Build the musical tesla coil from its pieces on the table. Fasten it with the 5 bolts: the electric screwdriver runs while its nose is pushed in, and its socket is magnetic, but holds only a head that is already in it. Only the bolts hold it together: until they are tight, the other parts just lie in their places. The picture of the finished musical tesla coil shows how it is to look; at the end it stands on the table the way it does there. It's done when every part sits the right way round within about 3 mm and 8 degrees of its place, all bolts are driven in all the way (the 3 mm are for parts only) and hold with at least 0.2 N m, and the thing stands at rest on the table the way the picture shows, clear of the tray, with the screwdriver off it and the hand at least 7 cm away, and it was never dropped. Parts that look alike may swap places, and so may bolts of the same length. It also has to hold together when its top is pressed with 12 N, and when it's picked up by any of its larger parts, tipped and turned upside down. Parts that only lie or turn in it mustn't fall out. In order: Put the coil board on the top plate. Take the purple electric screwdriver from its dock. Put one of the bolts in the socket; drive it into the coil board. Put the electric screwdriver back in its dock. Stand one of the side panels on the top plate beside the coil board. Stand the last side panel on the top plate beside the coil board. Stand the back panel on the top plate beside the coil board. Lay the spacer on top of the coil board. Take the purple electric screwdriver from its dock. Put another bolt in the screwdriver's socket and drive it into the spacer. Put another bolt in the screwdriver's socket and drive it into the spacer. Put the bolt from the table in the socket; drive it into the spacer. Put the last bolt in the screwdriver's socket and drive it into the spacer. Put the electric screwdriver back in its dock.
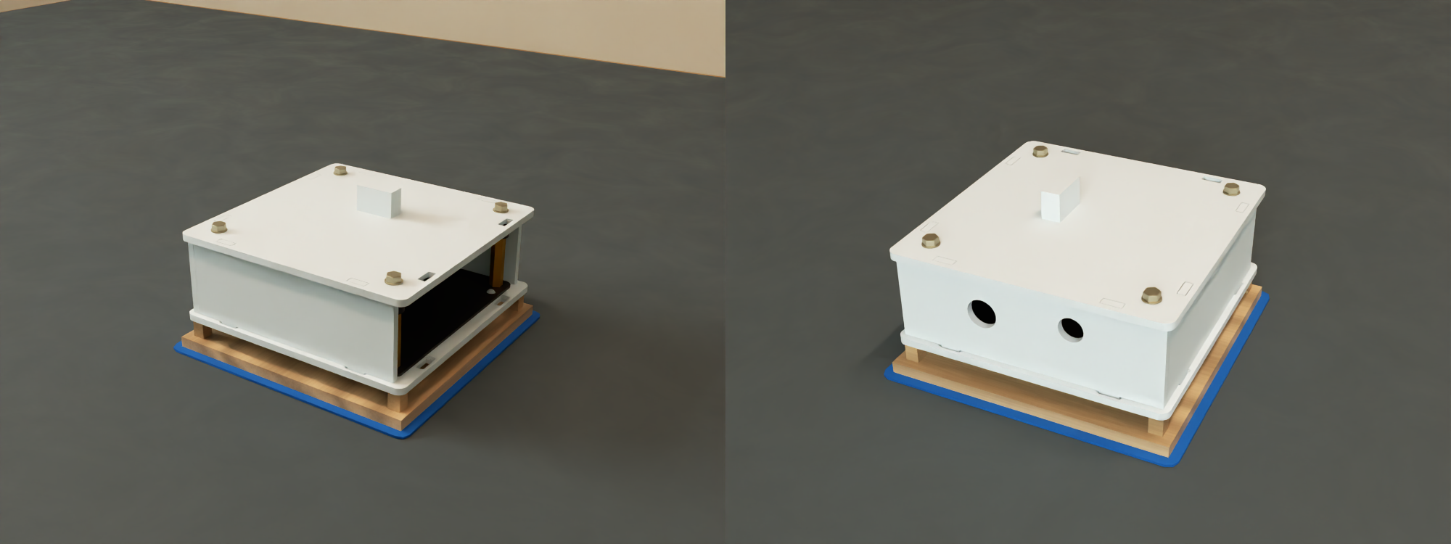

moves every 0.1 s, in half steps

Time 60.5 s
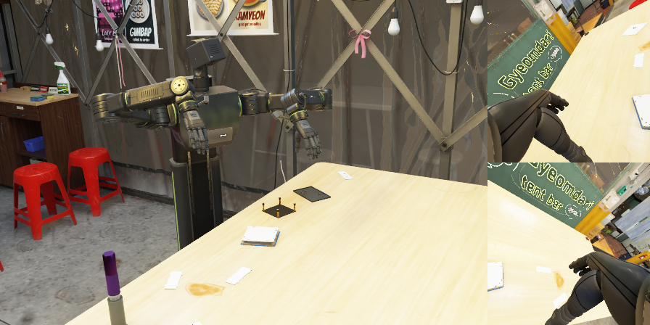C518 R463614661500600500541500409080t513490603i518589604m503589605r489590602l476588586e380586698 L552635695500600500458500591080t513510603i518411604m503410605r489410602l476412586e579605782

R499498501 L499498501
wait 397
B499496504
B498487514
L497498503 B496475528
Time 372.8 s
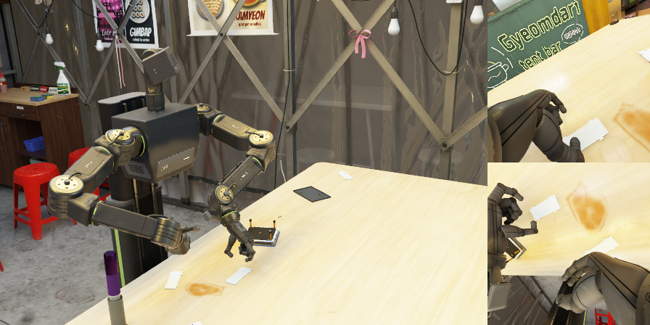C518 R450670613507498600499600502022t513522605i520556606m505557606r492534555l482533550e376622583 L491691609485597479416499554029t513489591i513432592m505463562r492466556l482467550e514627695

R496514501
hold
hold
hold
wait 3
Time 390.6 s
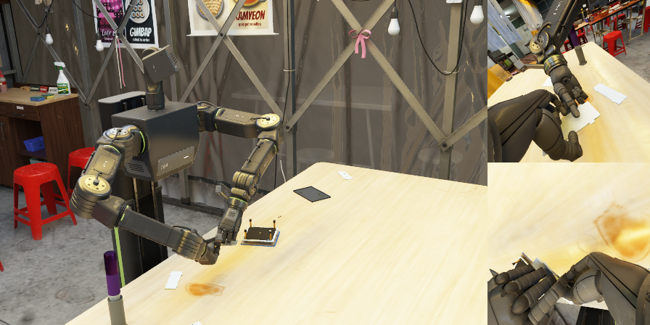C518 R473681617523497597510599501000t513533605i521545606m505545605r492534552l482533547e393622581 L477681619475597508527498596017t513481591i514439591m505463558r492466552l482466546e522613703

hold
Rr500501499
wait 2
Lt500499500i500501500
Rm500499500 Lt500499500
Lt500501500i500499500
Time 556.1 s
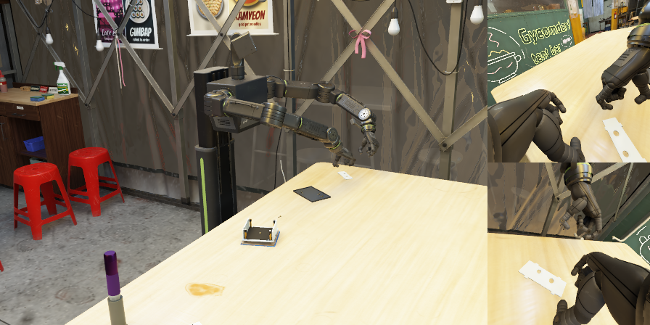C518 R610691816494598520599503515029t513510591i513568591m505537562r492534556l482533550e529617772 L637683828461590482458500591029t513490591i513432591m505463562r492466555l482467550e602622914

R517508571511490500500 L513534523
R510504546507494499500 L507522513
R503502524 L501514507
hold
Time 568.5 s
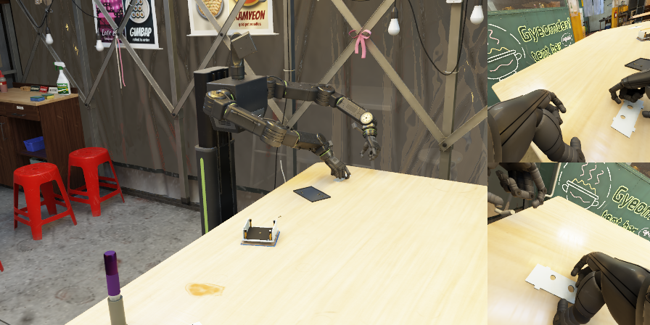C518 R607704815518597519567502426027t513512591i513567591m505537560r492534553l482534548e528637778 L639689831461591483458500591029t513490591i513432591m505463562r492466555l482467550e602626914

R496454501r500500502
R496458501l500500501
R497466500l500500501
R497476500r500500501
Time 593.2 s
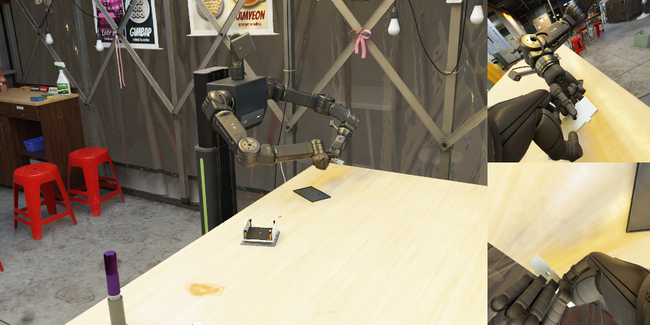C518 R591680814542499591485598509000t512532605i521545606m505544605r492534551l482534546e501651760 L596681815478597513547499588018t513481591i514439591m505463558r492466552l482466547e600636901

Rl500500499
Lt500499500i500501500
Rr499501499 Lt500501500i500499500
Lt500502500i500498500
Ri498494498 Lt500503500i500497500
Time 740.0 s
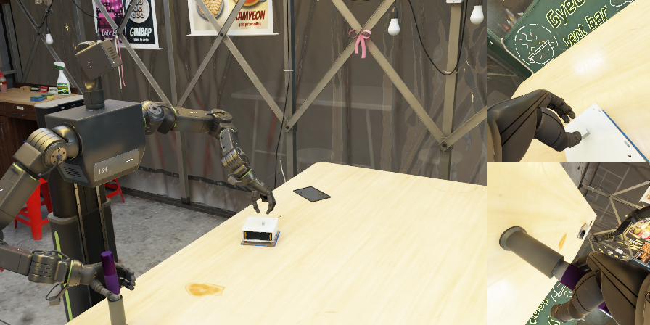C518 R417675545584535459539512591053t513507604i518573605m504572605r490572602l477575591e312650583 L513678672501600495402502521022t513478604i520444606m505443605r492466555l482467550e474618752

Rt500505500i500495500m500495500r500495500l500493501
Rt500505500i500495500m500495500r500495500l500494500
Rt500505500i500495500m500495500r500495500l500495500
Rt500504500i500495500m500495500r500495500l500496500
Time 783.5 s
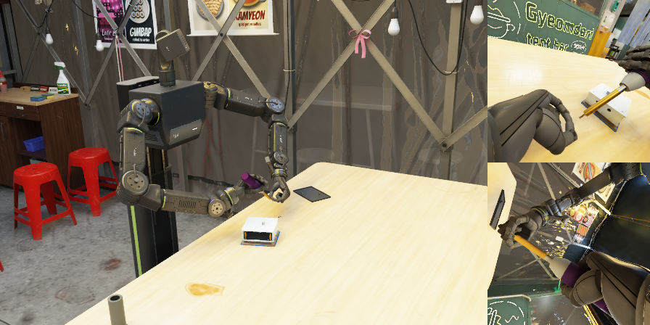C518 R516663692599505486514438577000t513537601i518542604m505538601r490540602l477539590e403647659 L524690718441559444425487565000t515465590i517456590m506463554r492464548l482465544e530622822

R495494494
R493492496
R493492496
hold
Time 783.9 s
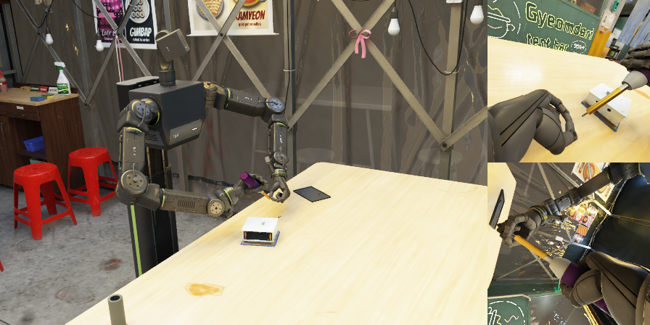C518 R515662691599505486514438577000t513537601i518542604m505538601r490540602l477539590e403646659 L524690718441559444425487565000t515465590i517456590m506463554r492464548l482465544e530622822

R496496498
hold
hold
hold
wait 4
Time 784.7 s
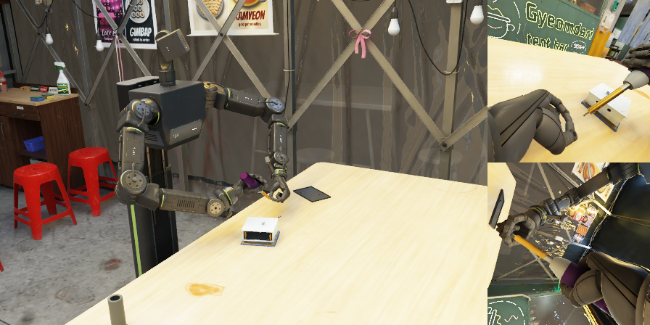C518 R515662691599504486514438577000t513537601i518542604m505538601r490540602l477539590e402646658 L524690718441559444425487565000t515465590i517456590m506463554r492464548l482465544e530622822

hold
hold
hold
hold
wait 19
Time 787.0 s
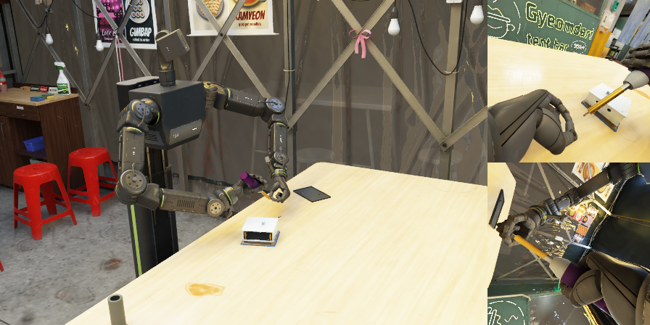C518 R515662691599504486514438577000t513537601i518542604m505538601r490540602l477539590e402646658 L524690718441559444425487565000t515465590i517456590m506463554r492464548l482465544e530622822

hold
hold
hold
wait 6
R499496501500500503500 L502494496500498497500t499500500i500499500m500500501
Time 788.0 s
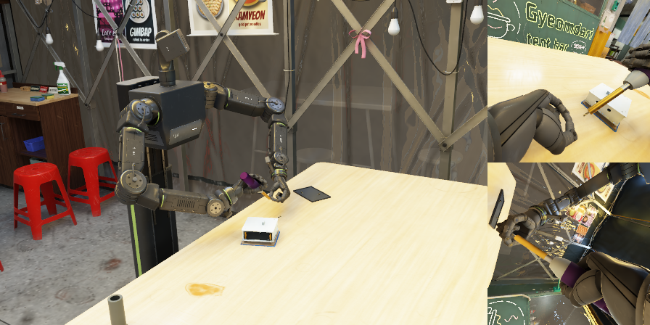C518 R515662691599505486514438577000t513537601i518542604m505538601r490540602l477539590e402646658 L524690718442559444425487565000t515465590i517456590m506463554r492464548l482465544e530622822

R499494501498502504500 L509486489500496494500t498511503i498488502m500500504r500502502l500500501
R499490499493502507500 L524472472500494489500t497521502i497478501m500500505r500501503l501502504
R499488496488504511500 L541456456499490482500t498522500i497477500m500500505r500501506l500501503
R500484494481504515500 L554440441501486475500t498517499i498485499m499500505
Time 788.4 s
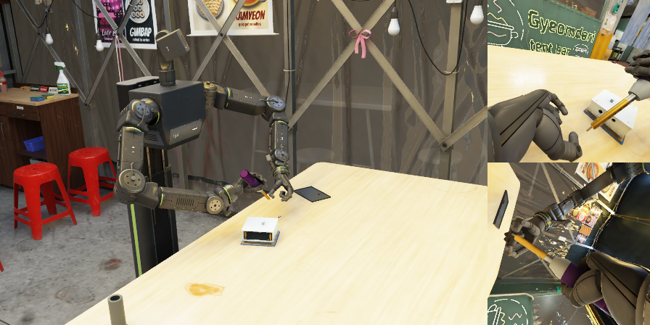C518 R515661691598508484517442580000t513537601i518542604m505538601r490540602l477539590e401645658 L528685714448562442422492562023t513484591i514435592m506463560r492466553l482467547e531620819

R500480494477506519500 L562426434504482472500t500509499r500501504l500500501
R500478494475508520500 L563416433507480469500r500500502l500500501
R500478494474508522500 L564410434508480468500m500500501
R500478494474508525500 L559404437511480468500l500501502e512404423
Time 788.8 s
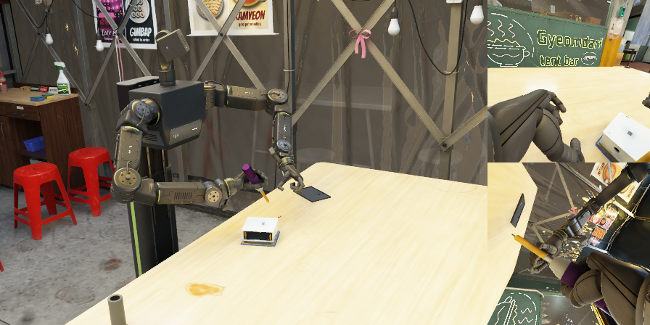C518 R516659689596516478527456586000t513537601i518542604m505538601r490540602l477539590e399643656 L539673703465571440416504554030t513490591i513431591m505463562r492466556l482466548e534611810

R500476494474508525500e482524516 L552400438517482468500
R500476494472508523500e485542531 L542392442522482468500
R499478496472506523500 L534386449528484468500
R499476493472508523500 L523378457534486471500e472366420
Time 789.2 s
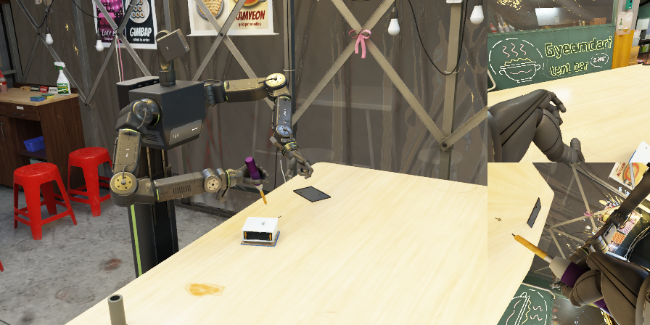C518 R516656688593525472535473590000t513537601i518542604m505538601r490540602l477539590e396648660 L546657693483582446413513547030t513490591i513431591m505463563r492466556l482467550e534592797

R500476492472510523500e510542537 L508376465538490473500e464382432
R500476492472510523500 L488380473542494477500e461398444
R502478493474510525500 L469386482546500482500e459410451
R502478493474510525500 L454392491547504486500
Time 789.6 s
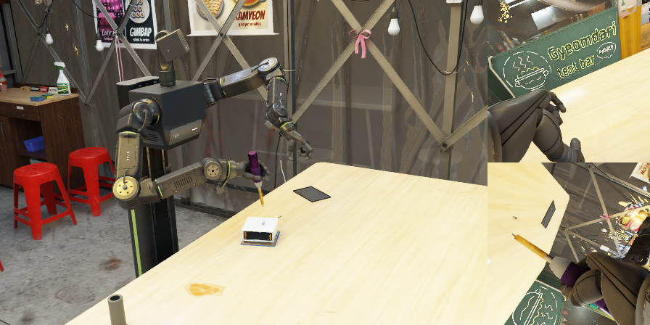C518 R516653686587532463541491591000t513537601i518542604m505538601r490540602l477539590e398653665 L546638689496594465413513547030t513490591i513431591m505463563r492466556l482467550e529575788

R502478493472510523500 L443400501547508489500
R502480493474510522500 L436408508547510492500
R502480496477508519500 L433416513544512494500
R500484497482506516500 L440432515538512497500
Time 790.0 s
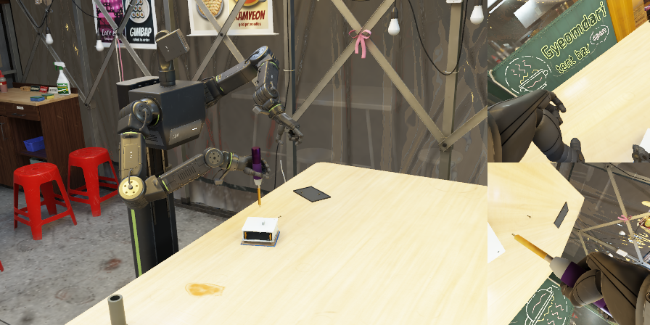C518 R517650685581536454546509589000t513537601i518542604m505538601r490540602l477539590e403653665 L537624691500599489416506553031t513490591i513431591m505463563r492466556l482467550e522563783

R501488499487504512500 L453448514530510497500
R500492500 L470468509518508499500
L484482507
hold
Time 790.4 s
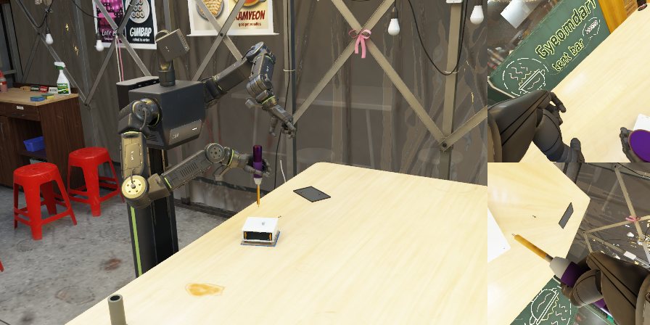C518 R517649684579537452546515587000t513537601i518542604m505538601r490540602l477539590e406652664 L532619693500600499418501557031t513490591i513431591m505463563r492466556l482467550e518558781

hold
L497498503
hold
hold
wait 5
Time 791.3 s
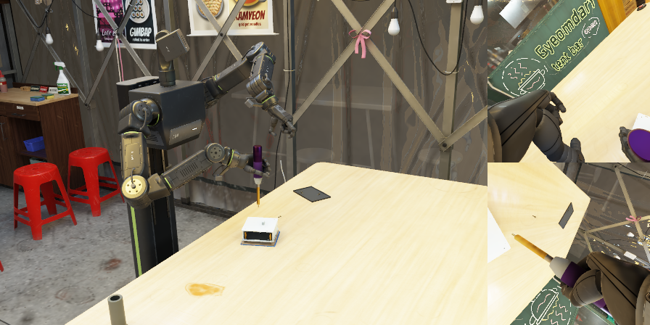C518 R517649684579537452546515587000t513537601i518542604m505538601r490540602l477539590e406652664 L532619693500600500418500557031t513490591i513431591m505463563r492466556l482467550e518558781

hold
hold
hold
hold
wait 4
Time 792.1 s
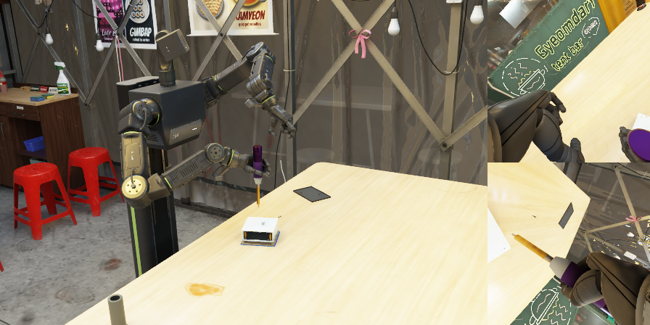C518 R517649684579537452546515587000t513537601i518542604m505538601r490540602l477539590e406652664 L532619693500600500418500557031t513490591i513431591m505463563r492466556l482467550e518558781

R501498501
R509500497
R523502492
R539506486
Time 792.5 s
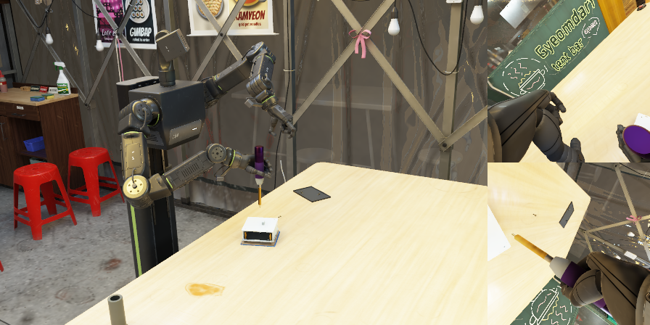C518 R519650683579537452546515587000t513537601i518542604m505538601r490540602l477539590e407652664 L532619693500600500418500557031t513490591i513431591m505463563r492466556l482467550e518558781

R552512479499500499500
R557520474
R552526476e534496504
R539530483500500497500
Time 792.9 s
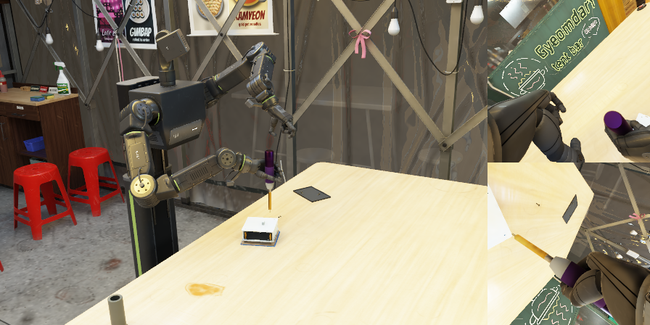C518 R527653679580536452546515587000t513538601i518542604m505538601r490540602l477539590e413652665 L532619693500600500418500557031t513490591i513431591m505463563r492466556l482467550e518558781

R523528489
R510522496
R501514499
hold
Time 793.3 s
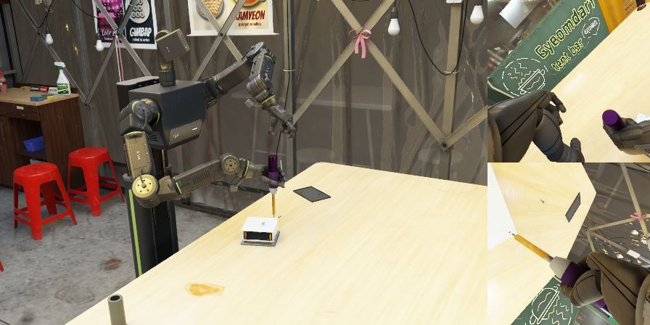C518 R530657678580535452547514587000t513538601i518542604m505538601r490540602l477539590e414653666 L532619693500600500418500557031t513490591i513431591m505463563r492466556l482467550e518558781

hold
hold
hold
hold
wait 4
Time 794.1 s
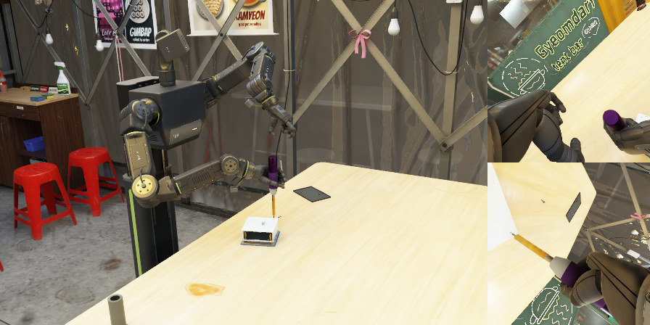C518 R530658678580535452547514587000t513538601i518542604m505538601r490540602l477539590e414653666 L532619693500600500418500557031t513490591i513431591m505463563r492466556l482467550e518558781

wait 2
R500500503
R500502503
R500504503
R500504503
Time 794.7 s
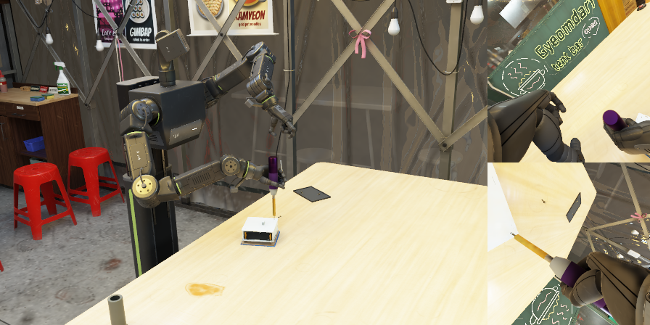C518 R530658678580535452547514587000t513538601i518542604m505538601r490540602l477539590e414653666 L532619693500600500418500557031t513490591i513431591m505463563r492466556l482467550e518558781

hold
R500502503
R500500503
R498500504
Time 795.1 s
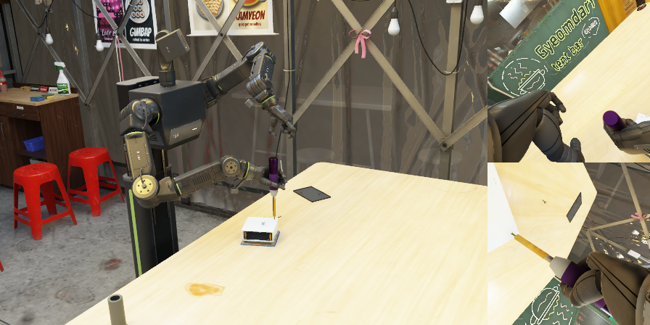C518 R530659678580535452547514587000t513538601i518542604m505538601r490540602l477539590e414653667 L532619693500600500418500557031t513490591i513431591m505463563r492466556l482467550e518558781

hold
R496498504
R496496501
R497498500
